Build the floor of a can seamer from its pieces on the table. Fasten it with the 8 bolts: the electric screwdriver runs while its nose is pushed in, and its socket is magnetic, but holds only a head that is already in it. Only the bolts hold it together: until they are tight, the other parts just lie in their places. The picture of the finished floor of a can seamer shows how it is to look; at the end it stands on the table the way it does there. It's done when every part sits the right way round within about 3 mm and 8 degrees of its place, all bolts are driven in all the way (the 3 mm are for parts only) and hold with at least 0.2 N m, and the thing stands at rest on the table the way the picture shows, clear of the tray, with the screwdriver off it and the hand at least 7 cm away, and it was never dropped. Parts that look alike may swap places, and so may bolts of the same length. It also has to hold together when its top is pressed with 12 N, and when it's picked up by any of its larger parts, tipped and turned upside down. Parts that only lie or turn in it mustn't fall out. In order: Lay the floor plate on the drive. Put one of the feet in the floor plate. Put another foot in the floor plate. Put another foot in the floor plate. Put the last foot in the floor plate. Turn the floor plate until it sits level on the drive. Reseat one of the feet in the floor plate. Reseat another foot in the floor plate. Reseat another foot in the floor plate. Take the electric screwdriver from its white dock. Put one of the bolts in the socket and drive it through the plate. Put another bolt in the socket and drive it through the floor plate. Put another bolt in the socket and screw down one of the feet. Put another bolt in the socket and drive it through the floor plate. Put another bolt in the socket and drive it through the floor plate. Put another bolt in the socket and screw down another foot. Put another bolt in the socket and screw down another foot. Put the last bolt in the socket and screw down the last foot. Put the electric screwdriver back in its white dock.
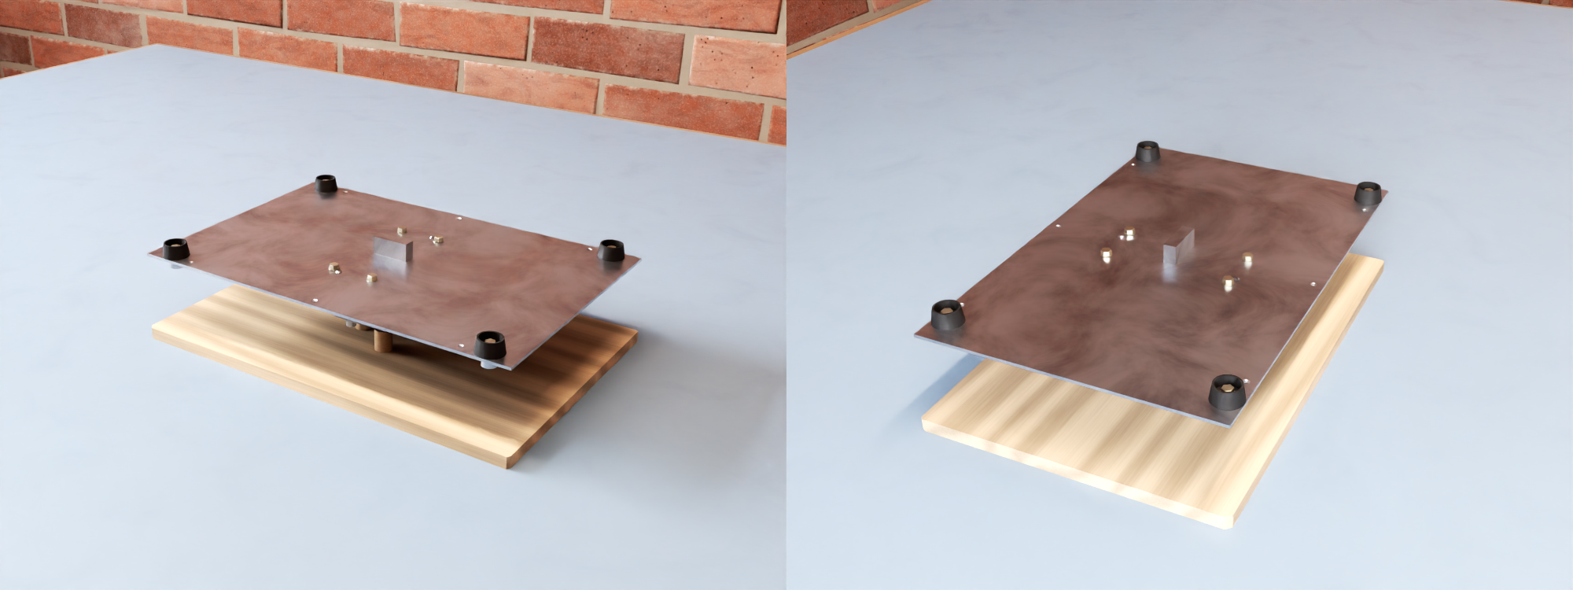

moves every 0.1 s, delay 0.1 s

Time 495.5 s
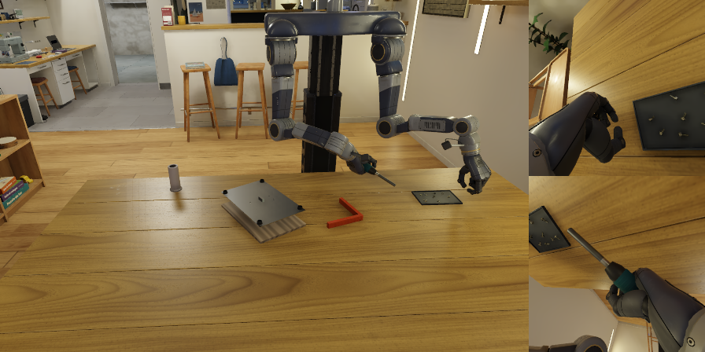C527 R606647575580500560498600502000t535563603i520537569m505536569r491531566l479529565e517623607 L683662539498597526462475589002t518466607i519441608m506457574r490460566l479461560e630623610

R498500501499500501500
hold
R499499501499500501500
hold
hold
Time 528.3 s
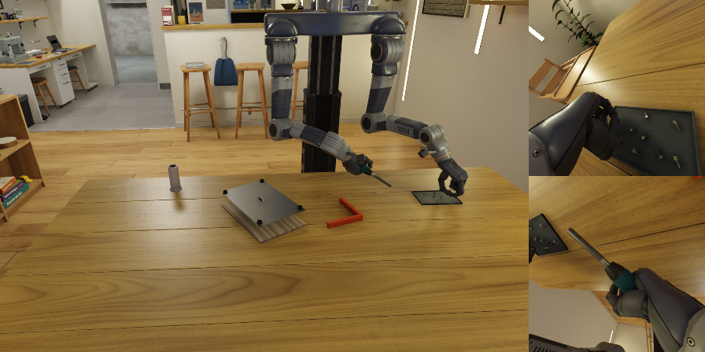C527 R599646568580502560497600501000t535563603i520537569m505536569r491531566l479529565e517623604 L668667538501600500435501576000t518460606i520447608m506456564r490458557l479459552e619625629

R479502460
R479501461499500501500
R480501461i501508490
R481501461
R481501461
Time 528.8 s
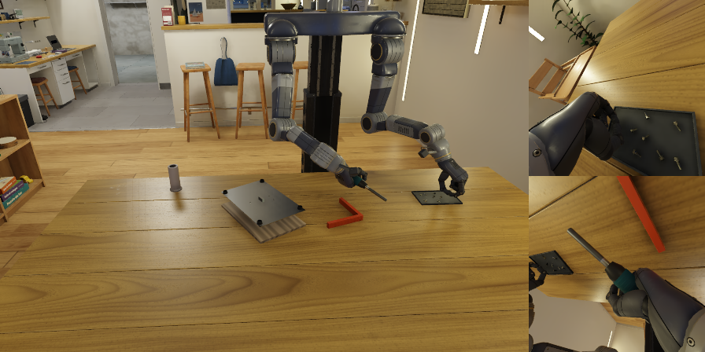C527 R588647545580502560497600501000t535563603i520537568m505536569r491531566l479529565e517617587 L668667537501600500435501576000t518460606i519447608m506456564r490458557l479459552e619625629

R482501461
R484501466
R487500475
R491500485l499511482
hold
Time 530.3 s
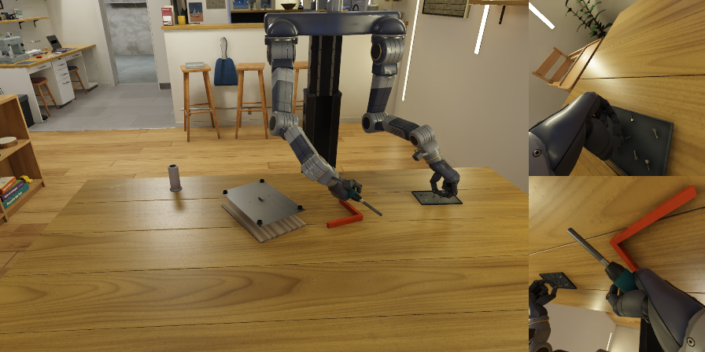C527 R580648529580503560496600500000t535563603i520537569m505536569r491531566l479529565e516607573 L655667535500600500418500558000t518460606i519447608m506456564r490458557l479459552e621625628

L452498490500471499500
L452499491500471500500
L452499492500471500500
Rl498511482 L456501493500474500500
L466504495500480501500t500498499
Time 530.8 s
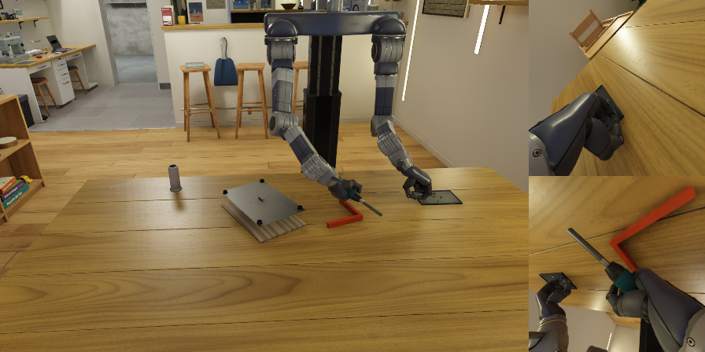C527 R580648529580503560496600500000t535563603i520537569m505536569r491531566l479529565e516607573 L630667530502600499400502509000t518460606i519447607m506456564r490458557l479459552e622623609

L478507497500487501500
L490509500501494501500
L498507501t500499500i500502499
L501503501500500501500t500499500i500501500
Lt500501500i500498500
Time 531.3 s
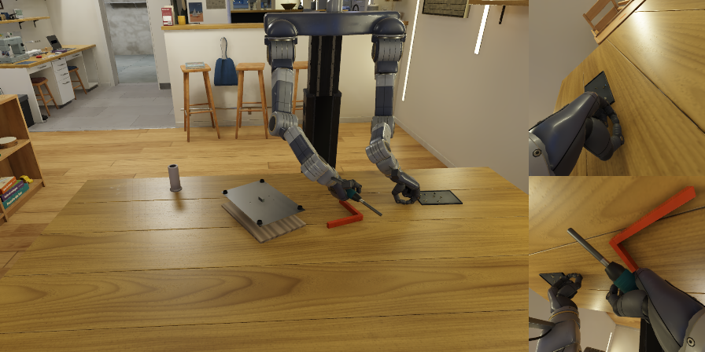C527 R580648529580503560496600500000t535563603i520537569m505536569r491531566l479529565e516607573 L625670529501600500400501497000t518460606i519448608m506456564r490458557l479459552e620622604

L500500501t500503500i500497500
Lt500505501i499495500
Ri501509491 Lt500505500i499494500m500500502r500502502l500501501
Li499495500m500501507r500501504l501503503
Rl499511482 Lt500503500m500500506l500502505
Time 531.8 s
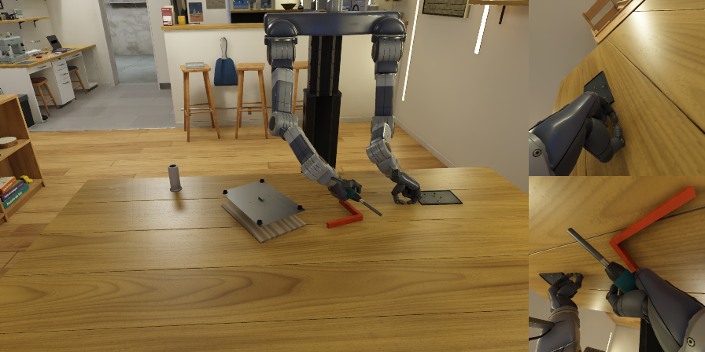C527 R580648529580503560496600500000t535563603i520537569m505536569r491531566l479529565e516607573 L625671529501600500400501497002t518465606i518441607m506456566r490459559l479460553e620622604

Lt500501500m500500503r500500502l500500504
Lm500500502r500500502l500500503
L500494501t500499500i500501500m500500505r500501505l500500503e504499497
L500485501499501500500t500496499i500503499m500500503r500500503l500500501
L500482501496508500500t500496498i500504498m500500498r500499498l500499498
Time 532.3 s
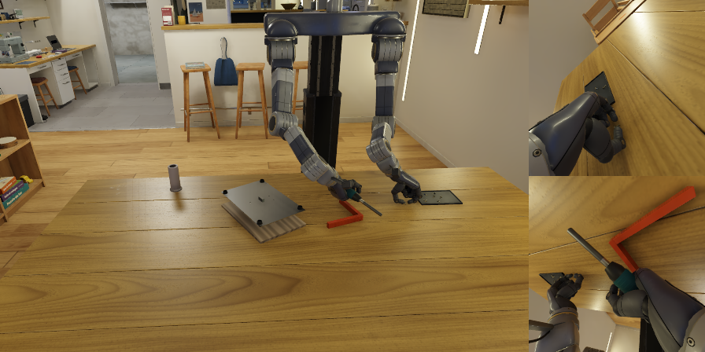C527 R580648529580503560496600500000t535563603i520537569m505536569r491531566l479529565e516607573 L625668529501600499400501498002t518465606i518440607m506456573r490460565l479461558e621622604

L501488501491520501500t500496498m500500497r500500497l501499497
L502495502487530503500t500502501i500499501m500500502r500500502l500500502
Ri501508490 L502498502487535504500m500500502r500502503l500500502
L502499501488536505500m500500502r500501503
L503500499489537506500m500500502r500500502l500500501
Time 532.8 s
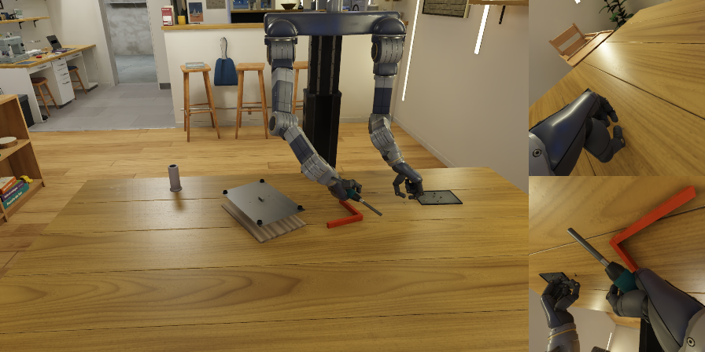C527 R580648529580503560496600500000t535563603i520537568m505536569r491531566l479529565e516607573 L625665529489598482413499549001t518465606i518441608m506457572r490460565l478460558e622625629

R500499500r499511483 L503500499491536506500l500501501
L503499498494533505500
L503499498495532505500
L504499497496532504500
L504500497497532504500
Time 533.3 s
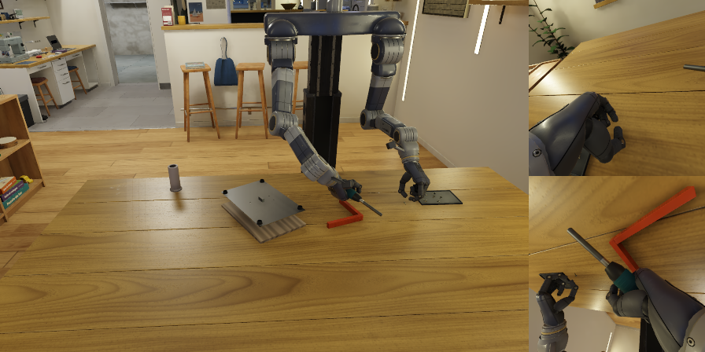C527 R580648529580503560496600500000t535563603i520537568m505536569r491531566l479529565e516607572 L626665528469594486459500591002t518466606i518441608m506457574r490460566l478461559e619624636

Ri500509491 L502500497499535504500
L501499496499537503500
L501498495499538503500
L500499496500539502500
L500499496500539501500
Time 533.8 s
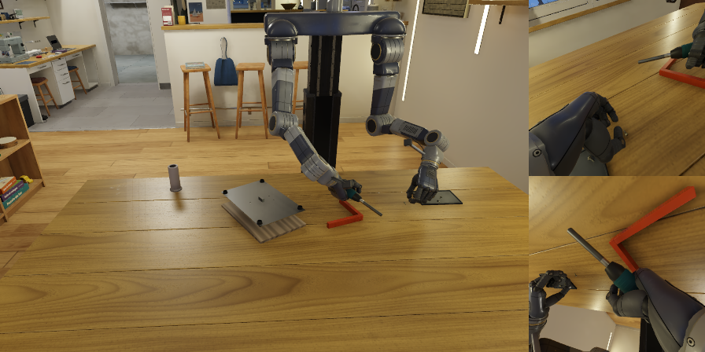C527 R580648529580503560496600500000t535563603i520537569m505536569r491531566l479529565e516607573 L626665526462592510526500596002t518466606i518441608m506457574r490460566l478461559e624624615

Rl498511482 L500498497500539501500
L499498497500539501500
L498499497500538500500
L499499497500538500500
L499499497500537500500
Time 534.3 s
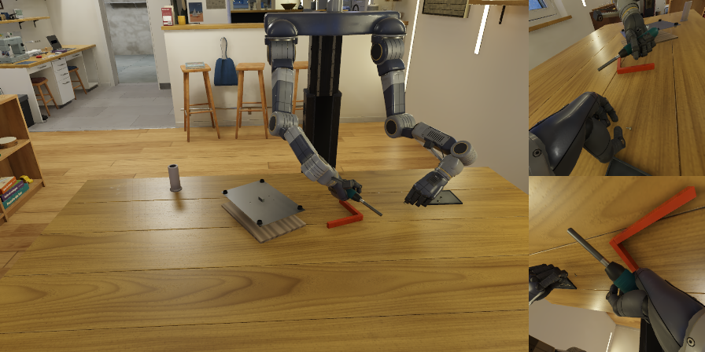C527 R580648529580503560496600500000t535563603i520537569m505536569r491531566l479529565e516607573 L627665525478591534584501554002t518466606i518441608m506457574r490460566l478461559e636615590

L498500498500531500500
L498502500500523499500
L499502501500513499500
hold
hold
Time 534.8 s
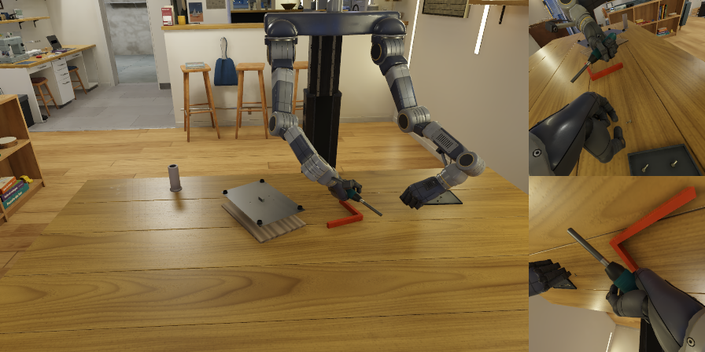C527 R580648528580503560496600500000t535563603i520537569m505536569r491531566l479529565e516607573 L627666524492591540598500520002t518466606i518441608m506457574r490460566l478461559e639605577

hold
hold
L500499501500500500500
hold
Rl499511482
Rr498511482
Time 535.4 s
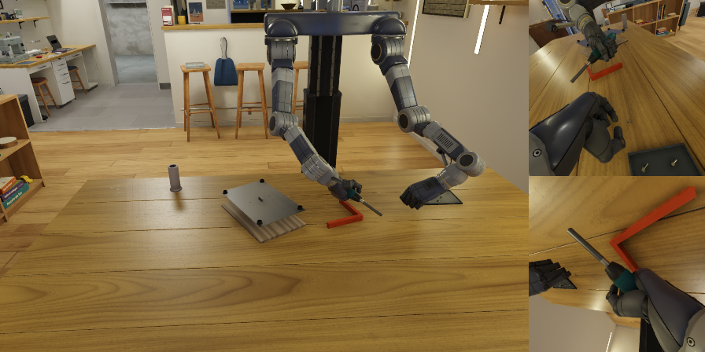C527 R580648529580503560496600500000t535563603i520537568m505536569r491531566l479529564e516607573 L627666524492591540598500521002t518466606i518441608m506457574r490460566l478461559e639605577

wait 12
Ri501508490
hold
Rr499511482l498511482
hold
hold
hold
hold
hold
hold
hold
hold
hold
Ri500509491l499511482
hold
hold
hold
hold
hold
hold
hold
hold
hold
L498500503
L495504509
L493507513
L493508512
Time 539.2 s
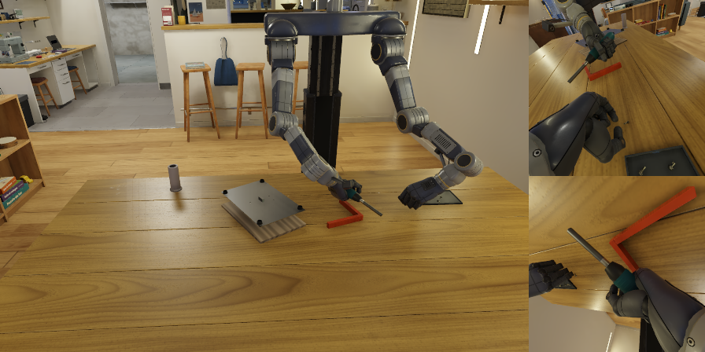C527 R580648529580503560496600500000t535563603i520537569m505536569r491531566l479529565e516607573 L626668527492591540598500521002t518466606i518441608m506457574r490460566l478461559e638608580

L496508508
L498509504
L499507502
Rr499511483 L499503501
Rl498511482
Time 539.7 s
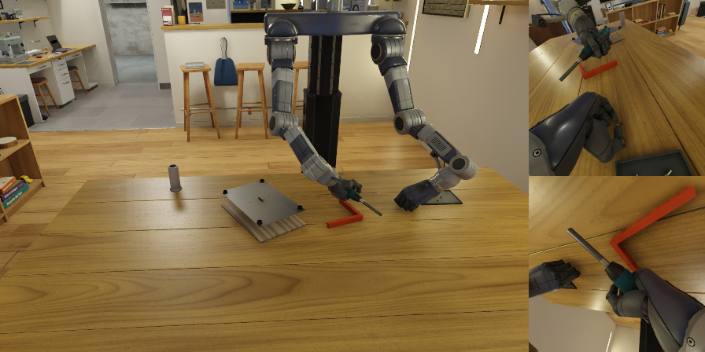C527 R580648529580503560496600500000t535563603i520537569m505536569r491531566l479529565e516607573 L625671528492591540598500521002t518466606i519441607m506457574r490460566l478461559e637609582

Lt499499501
Lt499495501i500504501
hold
Li500504500
L500503502500500500500t499498500i500505500
hold
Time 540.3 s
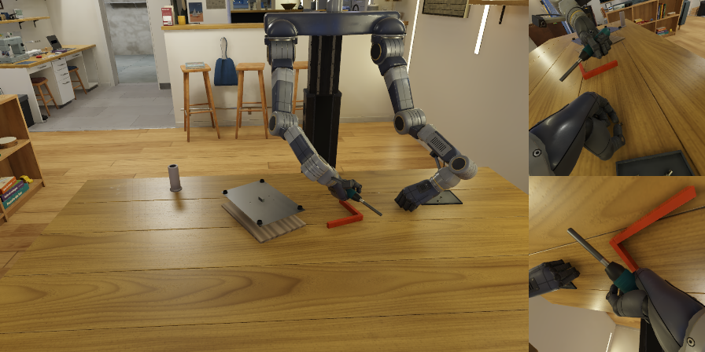C527 R580648529580503560496600500000t535563603i520537569m505536569r491531566l479529565e516607573 L624671528492591540598500520000t519461606i519445608m507457574r490460566l478461559e637609582

L500502502
Ri501508490 L499501502t499497500i500502500
L499499502t499500500i500501500r500500499
L500496502t500498498i501503498m500500497r500500497l501500498
L500492502t500498498
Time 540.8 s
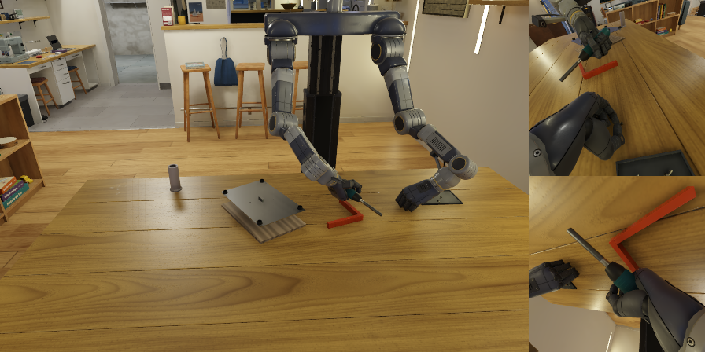C527 R580648528580503560496600500000t535563603i520537568m505536569r491531566l479529565e516607573 L624670528492591540598500520000t518461606i519448608m507457574r490460566l478461559e637609582

Rl499512482 L499491502t500496498i501504498m500500497r500500497l501499497
L499494502m500500497r500500497
Lm500500497r500500497l500500498
Lm500500497r500500497l500500498
Lm500500497r500500497l500500498
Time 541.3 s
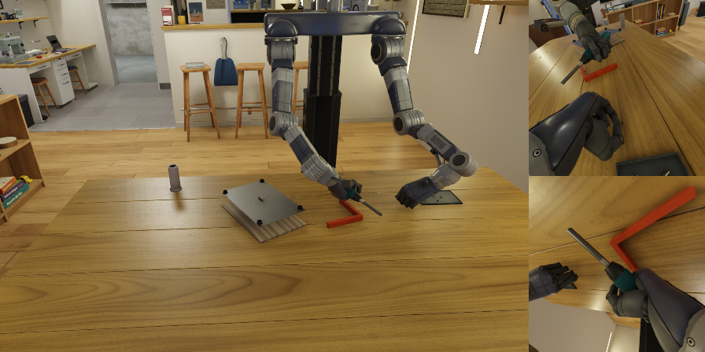C527 R580648529580503560496600500000t535563603i520537568m505536569r491531566l479529565e516607573 L624668529492591540598500520000t518461606i520448608m507457569r490460561l479460555e637610583

Rl498511482 Lt501496498m500500497l500499498
Rr498511482 Lm500500497r500499498l500499498
Lm500499498
L500499501500498500500m500499498l500499499
L501497501500490500500r499499499l500499499
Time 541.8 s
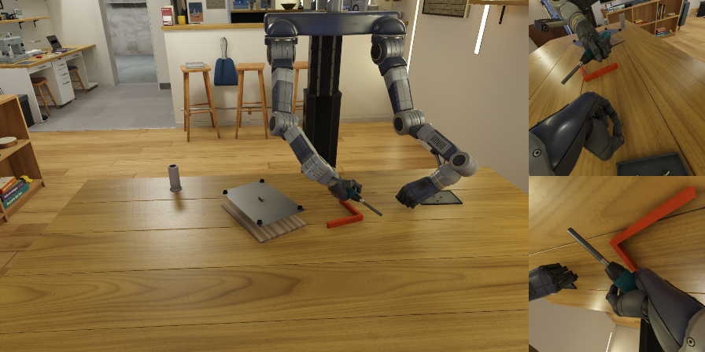C527 R580648529580503560496600500000t535563603i520537568m505536569r491531566l479529565e516607573 L624668529491591540598500521000t518461606i520448608m507456565r490459558l479459553e637610583

R501499504i500509491 L503496502499480500500
R507500513 L504498503499472500500r500499499
R513501524 L504500503500469501500r500499499
R519501534 L503505503500474501500
R523502540 L502509503500483500500
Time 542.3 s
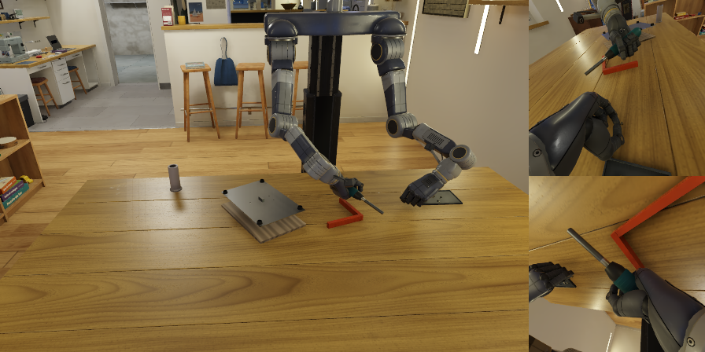C527 R584649535580503560496600500000t535563603i520537569m505536569r491531566l479529565e516613580 L626667529475591532580501560000t518461606i520448608m507456564r490458557l478458552e633619597

R526502542 L501509502500492500500
R526503541 L500507501
R525503541
R524503541 L499502501
R524503539
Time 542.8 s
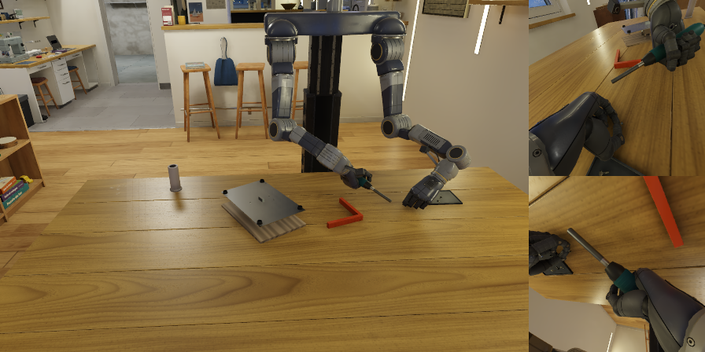C527 R598650558580503560496600500000t535563603i520537569m505536569r491531566l479529565e517621596 L626671529471591529572501569000t518461606i520448608m507456564r490458557l478458552e632619599

R523505533r499511482
R520510521i501509491
R516514510
R511514500
R506512496
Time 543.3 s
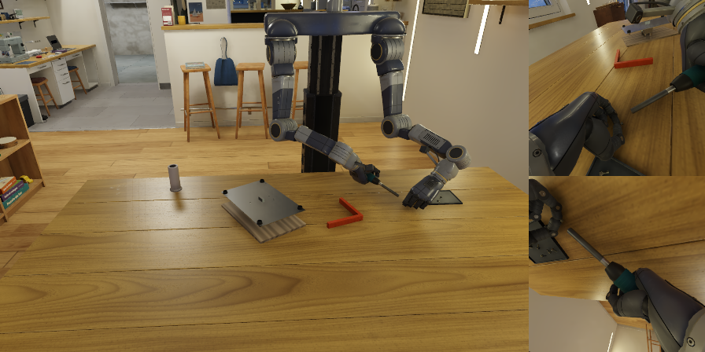C527 R609656570580503560496600501000t535563603i520537569m505536569r491531566l479529565e519621599 L626671529471591529572501569000t519461606i520448608m507456564r490458557l478458552e632619599

R503508496
R502505497
hold
L499501501
hold
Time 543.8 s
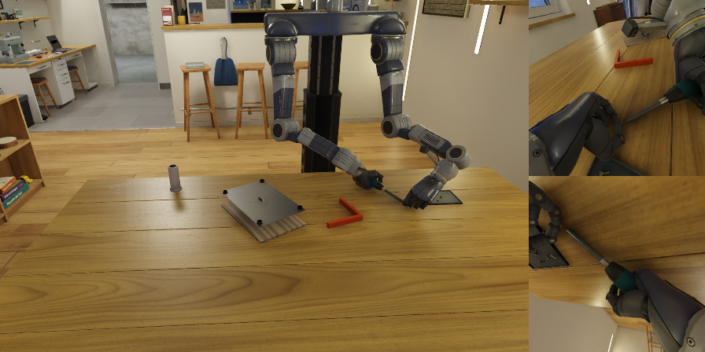C527 R611659568580503560497600500000t535563603i520537569m505536569r491531566l479529564e520621597 L626671529471591529572501569000t519461606i520448608m507456564r490458557l478458552e632619599

hold
hold
hold
hold
Rl499512482
hold
hold
Ri501508490
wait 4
Rl498511482
hold
hold
hold
Ri500509491
hold
hold
Lt501496499
hold
hold
hold
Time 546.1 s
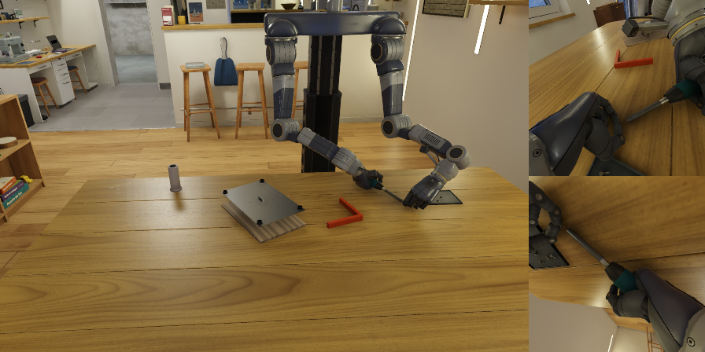C527 R611659568580503560497600499000t535563603i520537569m505536569r491531566l479529564e520621597 L626671529471591529572501569000t519461606i520448608m507456564r490458557l478458552e632619599

hold
Rl499512482
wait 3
R500499500 Lt501493496i501507495m500500501r500500501l500501501
R502499498r499511483 Lt501487492i502512491
R504498497 Lt502482489i503516488
R504499497 Lm500500499r500499499l501499499
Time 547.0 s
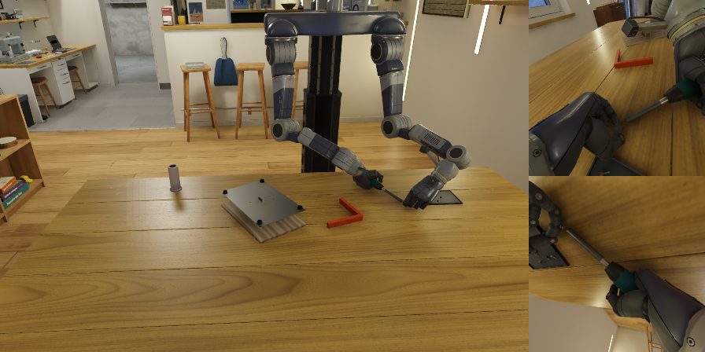C527 R612659568580503560496600500000t535563603i520537569m505536569r491531566l479529565e520621596 L626671529471591529572501569000t519461606i519448608m507456565r490458558l478459552e632619599

R503500498
R502500499l498511482 Ll500499499
R502500499 Lm500499499r500500499
R502500499 Lt502483488
R503501498i501509490
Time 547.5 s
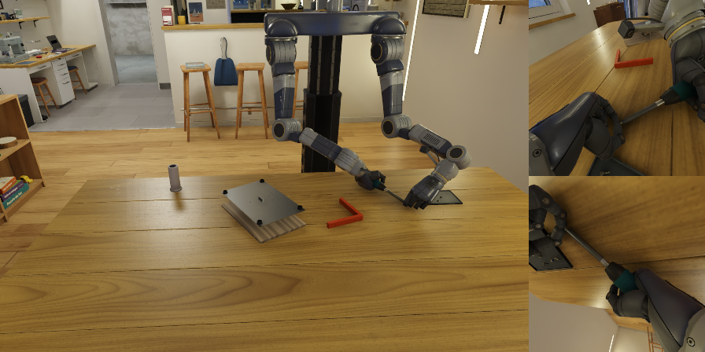C527 R613659566580503559496600500000t535563603i520537569m505536569r491531566l479529564e521620595 L626671529471591528572501569000t519460606i519448608m507455563r490457556l478458551e632619599

R504502497
R504502497
R503501498
hold
R501501500i501509491 L497502504i504517487
